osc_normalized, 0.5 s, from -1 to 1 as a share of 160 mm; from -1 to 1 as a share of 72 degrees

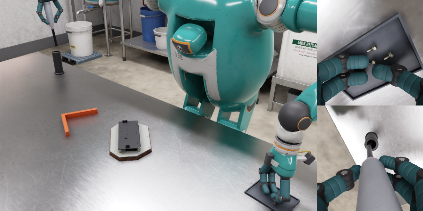R 236 -722 258, -1 2 -100, 94 -35 -1, 19, tips 0 -18 143, 12 20 145, -12 17 145. L 366 434 3, 8 -4 -100, 67 74 2, 3, tips 0 11 129, 12 -10 130, -12 -10 131. Base. Camera 1029 642 608, -66 -59 -47, -66 75 -1

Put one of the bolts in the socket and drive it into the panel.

[0.000, 0.000, 0.000, 0.000, 0.000, 0.000, 0.93, 0.000, 0.000, 0.000, 0.000, 0.000, 0.000, 0.000, 0.000, 0.000, 0.000, 0.000, 0.000, 0.000, 0.000, 0.000, 0.94, 0.000, 0.000, 0.000, 0.000, 0.000, 0.000, 0.000, 0.000, 0.000, 0.000, 0.000, 0.000]
